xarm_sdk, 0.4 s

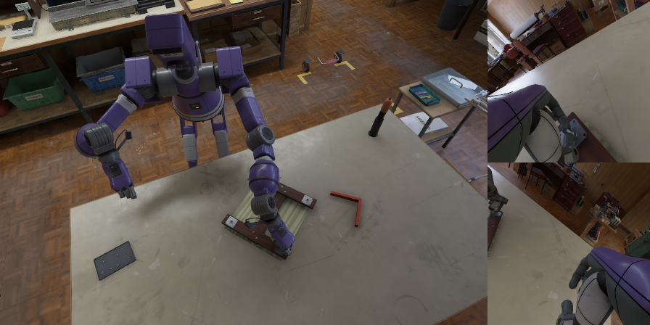R 557 -208 292, 0 0 -100, 94 34 0, 11, tips 18 29 106, 18 66 108, 6 43 74, -10 40 66. L 732 295 34, 1 3 -100, -80 -60 -3, 0, tips 18 -36 106, 19 -56 108, 7 -45 63, -10 -43 56. Base. Camera 1129 159 1119, -61 3 -79, 12 99 -5
right.set_servo_cartesian([556.6, -207.9, 291.5, -179.8, 0.0, 109.6])
right.set_gripper_position(96)
right.move_thumb(17.9, 28.6, 106.1)
right.move_index(17.9, 65.6, 107.9)
right.move_middle(5.8, 43.4, 74.0)
right.move_ring(-9.9, 40.1, 66.0)
left.set_servo_cartesian([731.8, 295.1, 34.0, -178.5, 1.1, -53.2])
left.set_gripper_position(0)
left.move_thumb(18.0, -35.8, 106.2)
left.move_index(18.5, -56.4, 107.6)
left.move_middle(6.6, -44.7, 62.7)
left.move_ring(-10.2, -43.4, 55.5)
base.move(0.0, 0.0, 0.0)

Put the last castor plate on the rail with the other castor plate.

right.set_servo_cartesian([556.6, -208.0, 291.5, -179.8, 0.0, 109.6])
right.set_gripper_position(93)
right.move_thumb(17.8, 29.1, 106.1)
right.move_index(17.8, 65.2, 107.9)
right.move_middle(5.7, 43.3, 73.7)
right.move_ring(-9.9, 40.1, 65.4)
left.set_servo_cartesian([731.4, 293.9, 34.0, -178.5, 1.1, -49.7])
left.move_thumb(18.5, -39.3, 104.5)
left.move_index(19.5, -53.1, 106.0)
left.move_middle(6.6, -44.5, 63.4)
left.move_ring(-10.2, -43.5, 55.5)
base.move(0.0, 0.1, 0.0)
